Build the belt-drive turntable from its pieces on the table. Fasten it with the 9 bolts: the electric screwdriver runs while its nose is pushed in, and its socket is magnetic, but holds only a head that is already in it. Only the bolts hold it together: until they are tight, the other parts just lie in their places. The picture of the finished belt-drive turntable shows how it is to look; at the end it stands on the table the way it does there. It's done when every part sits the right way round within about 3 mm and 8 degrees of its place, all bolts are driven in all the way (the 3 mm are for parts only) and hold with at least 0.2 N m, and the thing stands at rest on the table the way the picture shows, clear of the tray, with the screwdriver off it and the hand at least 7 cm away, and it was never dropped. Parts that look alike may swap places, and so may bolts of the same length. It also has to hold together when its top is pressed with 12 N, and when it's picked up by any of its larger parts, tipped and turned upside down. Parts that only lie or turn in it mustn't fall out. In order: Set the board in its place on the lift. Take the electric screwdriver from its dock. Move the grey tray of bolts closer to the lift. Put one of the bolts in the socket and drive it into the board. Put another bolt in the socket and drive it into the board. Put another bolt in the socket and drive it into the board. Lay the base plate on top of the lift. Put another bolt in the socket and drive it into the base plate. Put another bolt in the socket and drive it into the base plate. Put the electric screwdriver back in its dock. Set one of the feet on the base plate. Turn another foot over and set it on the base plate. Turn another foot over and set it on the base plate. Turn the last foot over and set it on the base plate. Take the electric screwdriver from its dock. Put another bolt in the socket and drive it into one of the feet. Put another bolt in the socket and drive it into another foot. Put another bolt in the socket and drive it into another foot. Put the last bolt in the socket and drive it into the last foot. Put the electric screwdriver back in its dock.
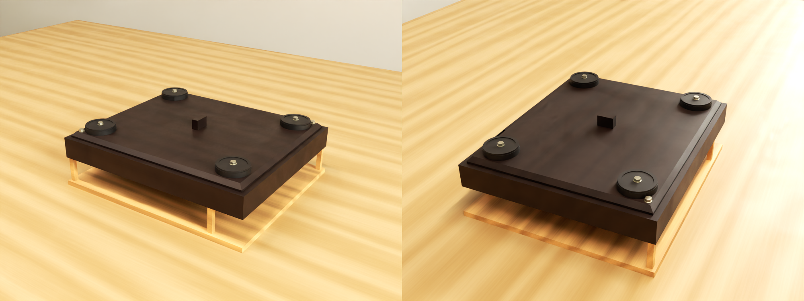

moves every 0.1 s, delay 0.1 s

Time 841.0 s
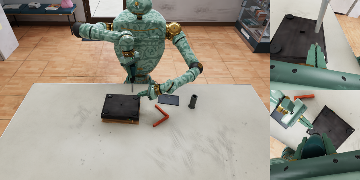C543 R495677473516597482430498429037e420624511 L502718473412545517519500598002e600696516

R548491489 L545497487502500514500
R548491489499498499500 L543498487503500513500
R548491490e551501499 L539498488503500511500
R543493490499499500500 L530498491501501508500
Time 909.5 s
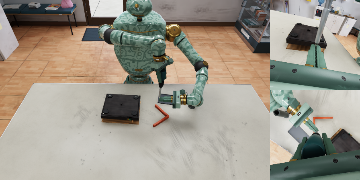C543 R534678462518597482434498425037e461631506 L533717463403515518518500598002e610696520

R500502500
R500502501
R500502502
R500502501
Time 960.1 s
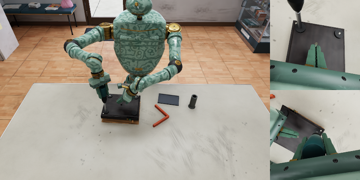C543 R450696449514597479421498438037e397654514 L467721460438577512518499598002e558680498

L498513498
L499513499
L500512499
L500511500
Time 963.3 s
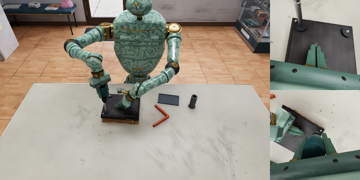C543 R450695449514597479422498438037e397653514 L466729459436576512519501598002e555685500

R501498500
R501496500
R501495500
R501493500
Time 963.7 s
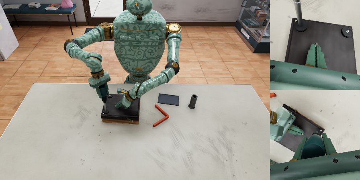C543 R450695449515597480423498436037e397653514 L466729459436576512519501598002e555685500

hold
hold
hold
hold
hold
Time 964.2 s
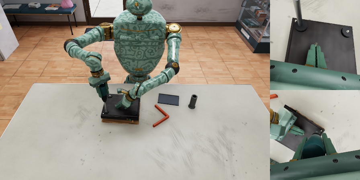C543 R451694449516597479423499436037e397653514 L466729459436576512519501598002e555685500

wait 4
R500498500
R500494500 L500499500
R500489500 L500494500
R501480501 L500484500
R504473503 L502475500
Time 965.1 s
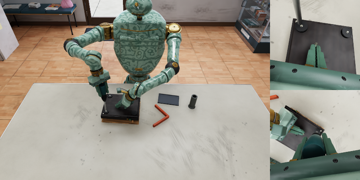C543 R450691448516597479423499436037e397652514 L465728458436576512519500598002e555684499

R518475504500499501500 L512476501501500504500
R534483506500498501500 L525482502501500508500
R545489508500498500500 L537491503502500511500e543519507
R548491510500498500500 L543495504503500513500
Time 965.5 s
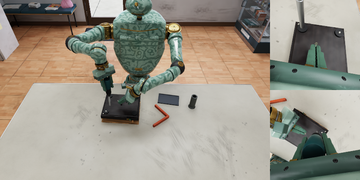C543 R461682450515597480424498434037e402646512 L473719458431571512518501598002e563682498

R549491512500497500500 L544498505503501514500
R550490511 L545500505503501515500
R550490510500498499500 L546500504504501515500
R550491509500497499500 L546499504504500514500
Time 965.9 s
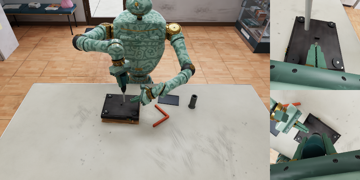C543 R482679454516597481427498432037e415641506 L492718460418555515518501598002e583692505

R549491510499497500500 L545498505503500514500
R549491511499498500500 L545497506502500514500
R549491510500498500500 L546498506503501514500
R549491510500497499500 L546499506503501514500
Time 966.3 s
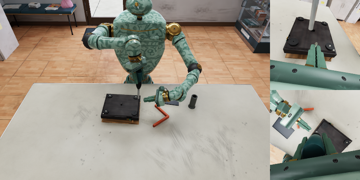C543 R504675458517597481429498429037e431637503 L512718462408536517518500598002e597697514

R549492510499497499500 L542499505503500513500
R549491509499498500500 L535498503502500511500
R544493508500498500500 L525498503501501508500
R536497507500498499500 L516499502501500505500
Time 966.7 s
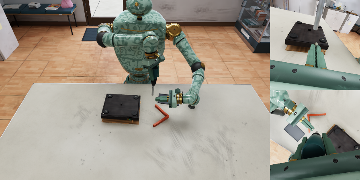C543 R526672462517597482432498427037e451634503 L529717463403518518518500598002e605700521

R523503505499498499500 L507499501501500502500
R509507503 L501499501
R501506501
R499502500
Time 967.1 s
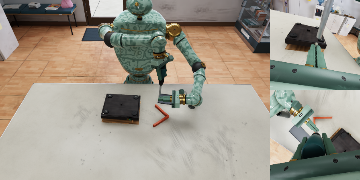C543 R534674463518597482433498425037e461635504 L532717463403515518519500598002e606700522

hold
hold
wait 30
R499499501
R498502501
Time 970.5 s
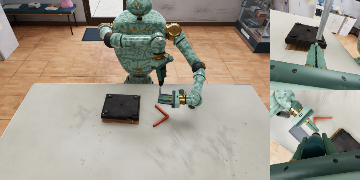C543 R534675463518597482433498425037e461636504 L532717463403515518519499598002e606700522

R497505501
R497506502
R498504502 L500499501
hold
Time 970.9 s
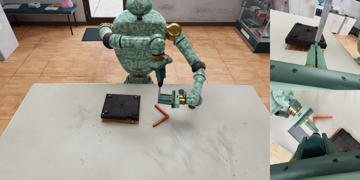C543 R533677463518597482433498425037e459637503 L532717463403515518519499598002e606700522

hold
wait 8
R500499501
R500500501
R500501501
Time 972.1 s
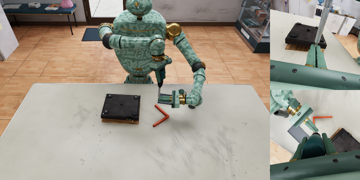C543 R533678463518597482433498425037e459637503 L532717463403515518519499598002e606700522

R500502501
R500502501
R500502501
R500503501 L500498501500500502500
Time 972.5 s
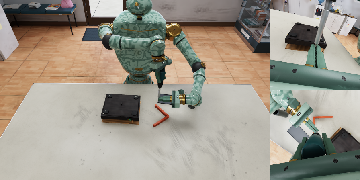C543 R533679463518597482433498425037e459638503 L532718463403516518519499598002e606700522

R500504501 L500497500501500506500
R500505501 L499497500501500508500
R499505501 L499496501501500509500
R499505501 L499496501502500509500
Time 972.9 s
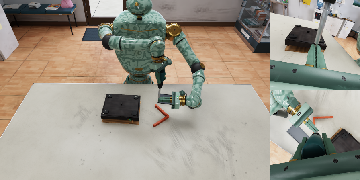C543 R533680463518597481433498425037e458639503 L532718463402509519519500598001e605701522

L499496500502500507500
L499497500501500505500
R500502501
R500501501
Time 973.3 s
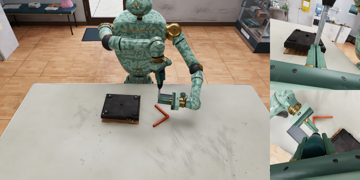C543 R533681463519596481433498425037e458639503 L532718463402500519519499598002e602703522

R500499501
R500498502
hold
hold
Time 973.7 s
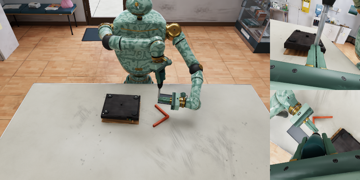C543 R533680463518596481433498425037e458639503 L532717463402500519519499598001e602703522

hold
hold
hold
hold
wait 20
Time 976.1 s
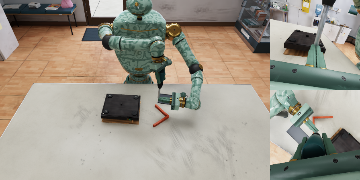C543 R533680463518596481433498425037e458639503 L532717463402500519519499598000e602703522

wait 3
L500499501500500500515
R500499501 L500499501500500500513
R499498500
hold
